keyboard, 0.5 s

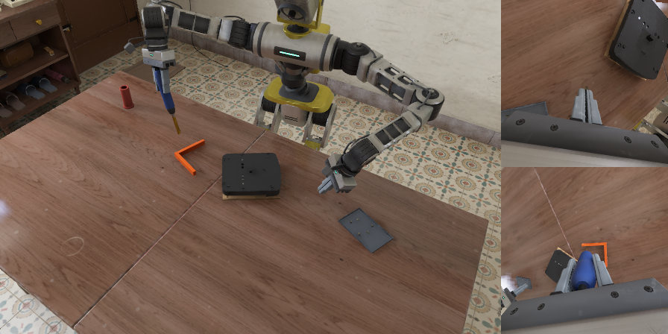R -272 664 1032, 4 95 -30, -71 24 67, 30. L 241 889 807, -39 91 15, -22 -25 94, 2. Base. Camera 1748, 1 70 71, 100 -1 0

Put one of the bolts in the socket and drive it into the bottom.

R> d102 f21 s37 k4 q12 l5 x30 L> a68 r3 w40 k3 e15 j12 x2
